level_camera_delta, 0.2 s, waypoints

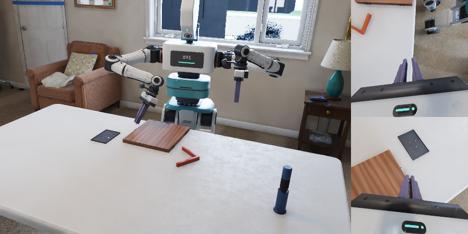R -199 706 1674, -44 86 -26, -48 2 87, 6. L 342 531 1599, 0 100 0, 21 0 98, 16. Base. Camera 767, 1 37 93, 100 -3 0

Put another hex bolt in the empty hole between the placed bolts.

R542496527508502487494 L500501500 B500500500
